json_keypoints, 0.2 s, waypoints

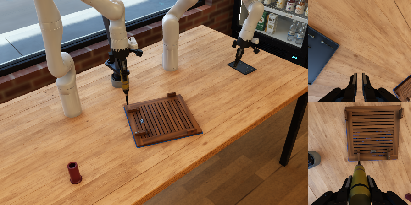R 261 -124 996, 2 1 -100, 91 -42 2, 33. L 381 539 850, 1 -36 -93, 54 -78 31, 11. Camera 1337 -752 1770, -64 47 -61, 62 79 -4
{"right": {"points": [258.1, -124.7, 1116.3, 237.0, -112.7, 995.8, 284.9, -134.7, 996.8]}, "left": {"points": [379.6, 582.0, 961.9, 389.4, 527.0, 854.6, 372.8, 551.1, 845.2]}}

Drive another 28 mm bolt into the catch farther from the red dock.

{"right": {"points": [258.1, -124.7, 1117.2, 241.4, -114.7, 996.8, 280.5, -132.6, 997.6]}, "left": {"points": [378.3, 597.6, 964.4, 390.2, 550.3, 853.7, 369.8, 572.1, 846.5]}}
